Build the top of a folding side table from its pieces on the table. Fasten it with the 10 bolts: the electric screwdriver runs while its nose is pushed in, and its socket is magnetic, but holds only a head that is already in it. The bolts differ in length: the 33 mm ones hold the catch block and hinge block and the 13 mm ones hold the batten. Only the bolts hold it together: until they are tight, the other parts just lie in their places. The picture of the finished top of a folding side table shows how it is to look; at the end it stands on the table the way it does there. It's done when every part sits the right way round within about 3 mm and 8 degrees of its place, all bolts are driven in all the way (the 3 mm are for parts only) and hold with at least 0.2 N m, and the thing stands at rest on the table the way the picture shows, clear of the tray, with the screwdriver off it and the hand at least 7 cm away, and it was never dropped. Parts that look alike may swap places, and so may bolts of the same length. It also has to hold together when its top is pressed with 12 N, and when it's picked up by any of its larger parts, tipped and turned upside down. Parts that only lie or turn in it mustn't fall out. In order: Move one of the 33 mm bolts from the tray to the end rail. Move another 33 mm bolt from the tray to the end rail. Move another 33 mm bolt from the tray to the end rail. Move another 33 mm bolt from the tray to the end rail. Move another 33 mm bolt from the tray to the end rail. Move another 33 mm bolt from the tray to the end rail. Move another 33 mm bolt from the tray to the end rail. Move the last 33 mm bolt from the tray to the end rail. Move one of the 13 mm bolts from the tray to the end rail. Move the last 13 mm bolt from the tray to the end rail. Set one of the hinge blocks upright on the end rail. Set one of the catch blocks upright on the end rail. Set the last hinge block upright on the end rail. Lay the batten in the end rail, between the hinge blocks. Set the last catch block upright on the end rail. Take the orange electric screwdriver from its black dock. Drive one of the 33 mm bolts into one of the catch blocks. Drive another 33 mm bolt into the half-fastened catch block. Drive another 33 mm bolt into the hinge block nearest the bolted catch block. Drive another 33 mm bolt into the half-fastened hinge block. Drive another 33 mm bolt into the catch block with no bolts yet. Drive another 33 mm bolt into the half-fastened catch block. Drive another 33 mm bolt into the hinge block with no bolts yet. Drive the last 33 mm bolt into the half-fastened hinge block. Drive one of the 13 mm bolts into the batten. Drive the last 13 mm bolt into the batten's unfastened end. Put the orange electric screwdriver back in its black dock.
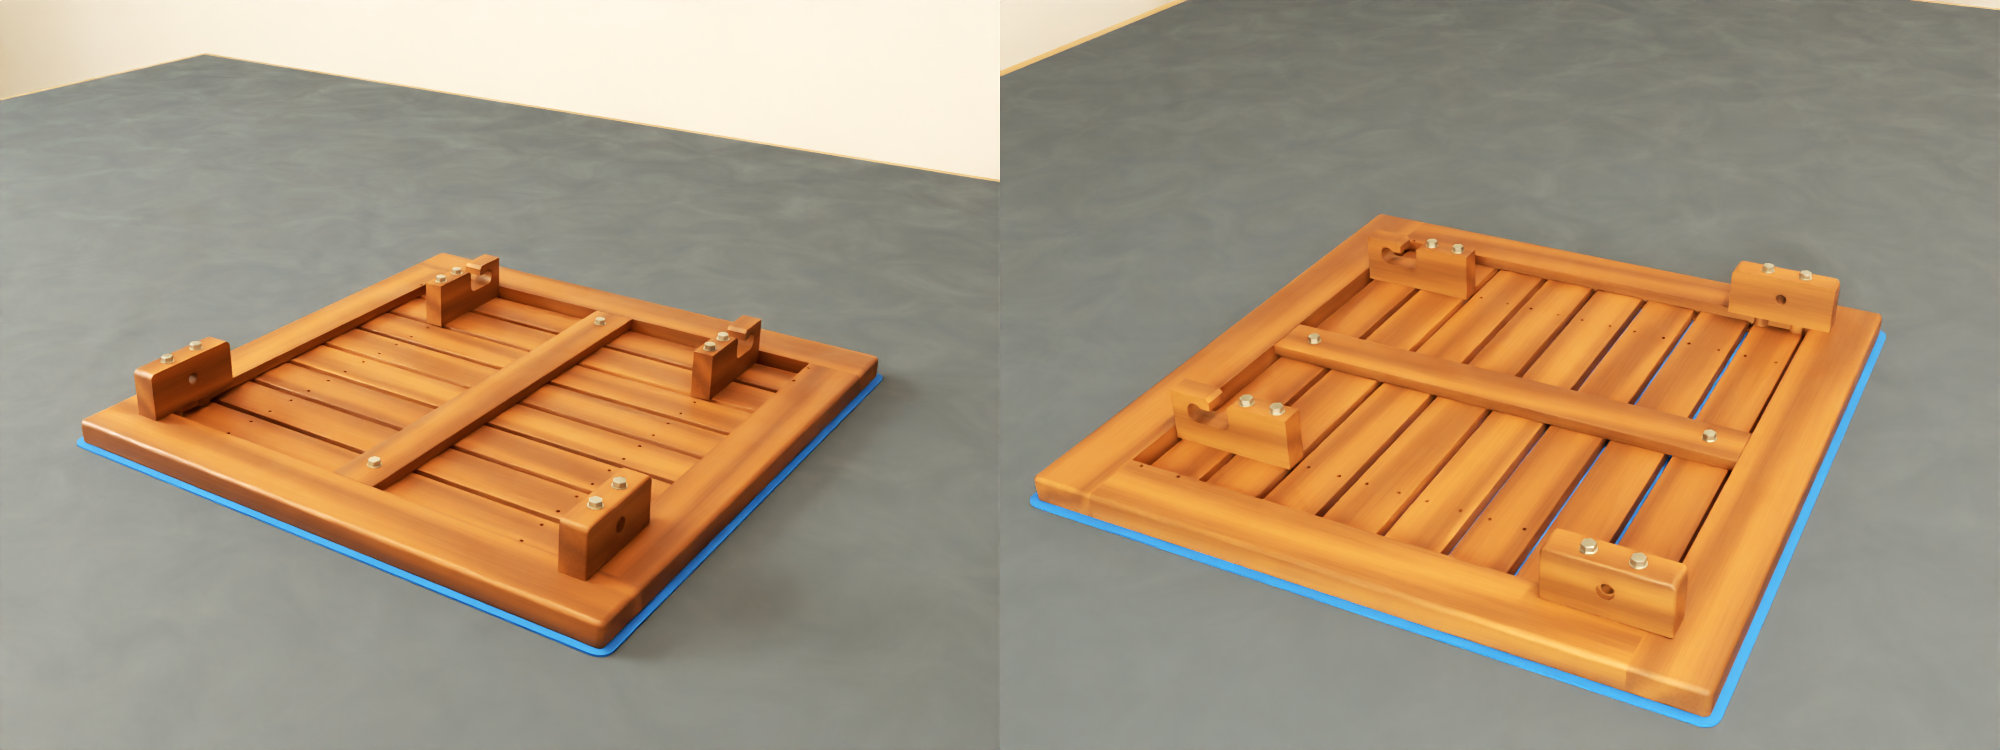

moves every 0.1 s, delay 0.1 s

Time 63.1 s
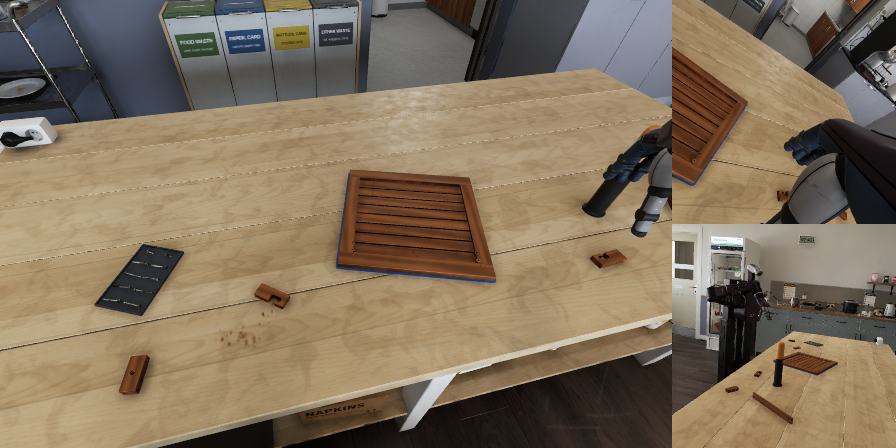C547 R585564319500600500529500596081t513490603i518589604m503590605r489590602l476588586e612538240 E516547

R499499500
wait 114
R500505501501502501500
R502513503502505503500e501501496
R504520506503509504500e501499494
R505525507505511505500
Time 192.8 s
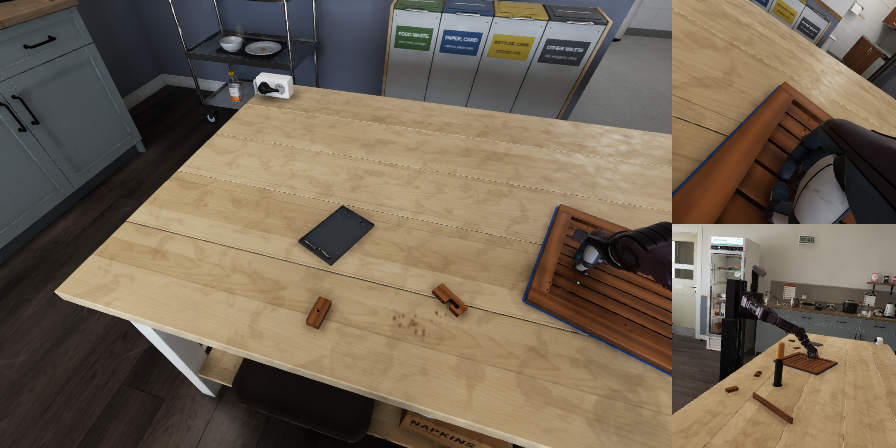C547 R621632345490599509559498581000t515530591i515549592m505536562r492533555l482533550e604566260 E516547

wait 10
R499498500t500497500i500503499
R500496501
R500494501
R499490500
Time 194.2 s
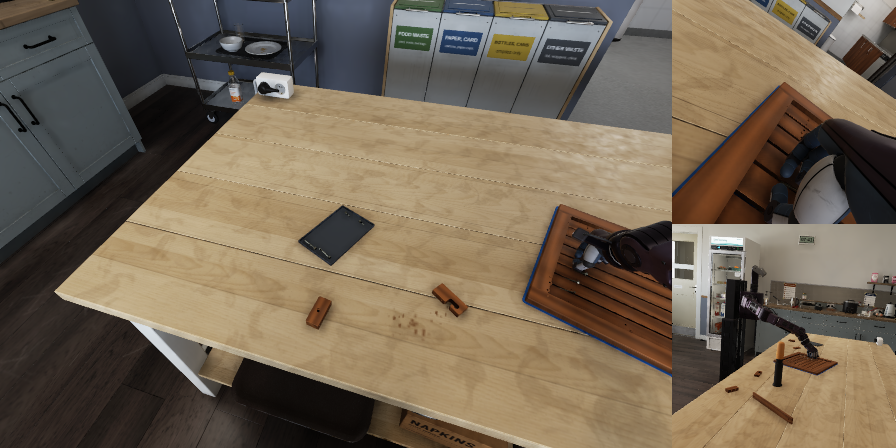C547 R621632346490599509559498581003t515528591i515551591m505536562r492533556l483533550e604566260 E516547

R499484499
R499477499e505486496
R496472498501501501500
R485472491503505503500
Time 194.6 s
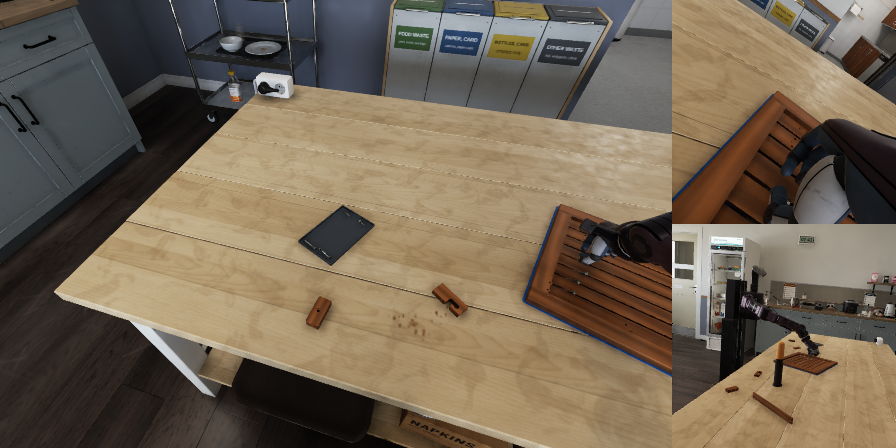C547 R621625346490599509559498581004t515527591i515552591m505536562r492533556l483533550e605561259 E516547

R475476484505509505500
R467485480507512506500
R464492478508513507500
R462498477508514508500
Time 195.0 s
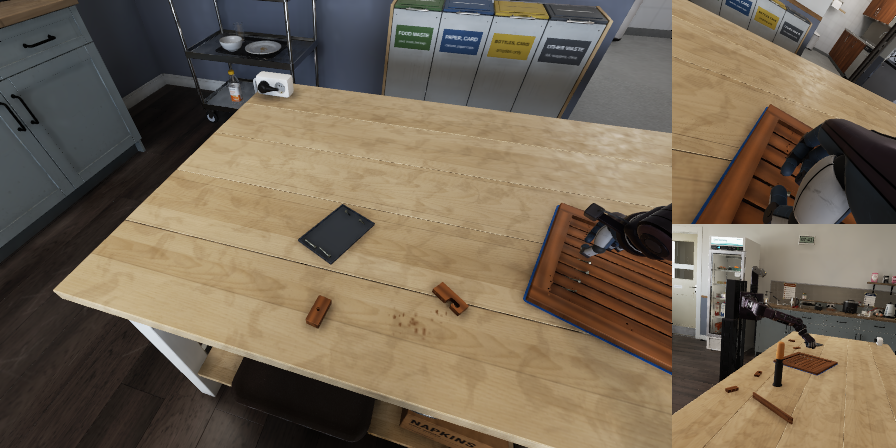C547 R612615341486597518568496573004t515527591i515552591m505536562r492533556l483533550e610557250 E516547

R463502478507513508500
R467505481507512507500
R472506483506510506500
R478505487504507504500
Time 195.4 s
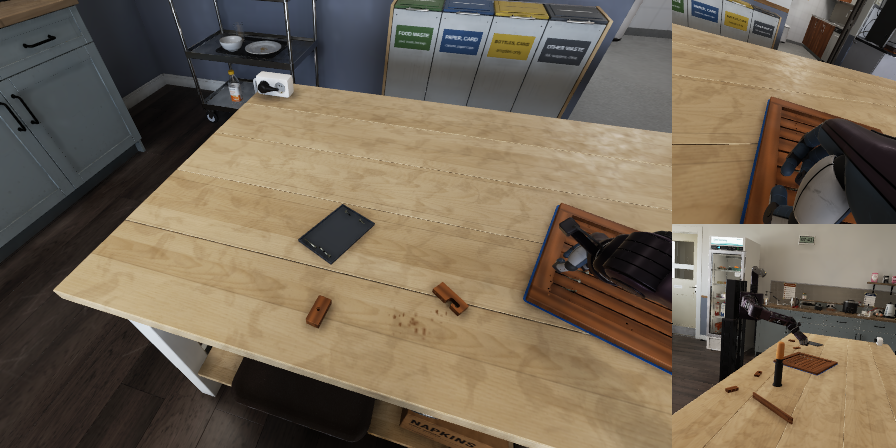C547 R597615332481593533581496558004t515527591i515552591m505536562r492533556l483533550e612560243 E516547

R484504491503505503500
R491503495501503502500
hold
R499500500500500500500
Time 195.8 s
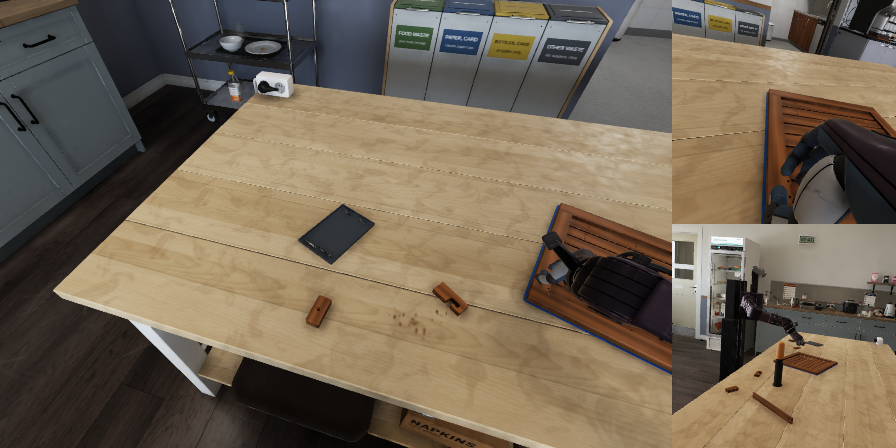C547 R590617329479590539586498551004t515527591i515552591m505536562r492533556l483533550e612562242 E516547

R499499500e500496500
hold
hold
hold
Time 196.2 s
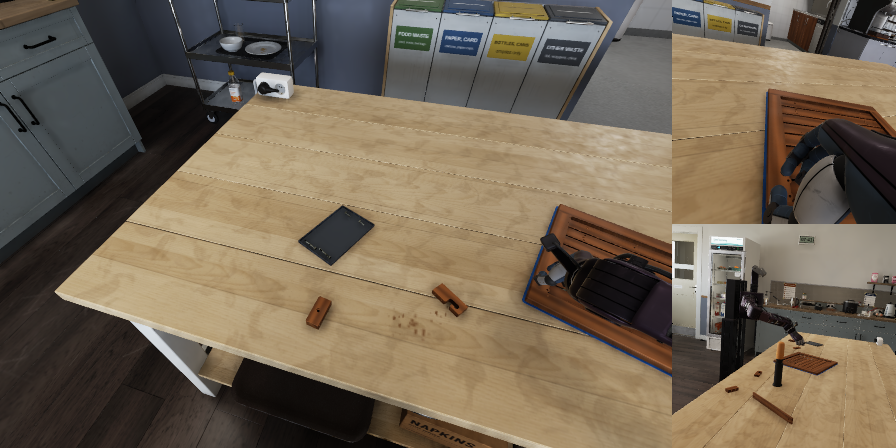C547 R590618329479590539586498551004t515527591i515552591m505536562r492533556l483533550e612562243 E516547

hold
hold
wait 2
B500503502
B498512507
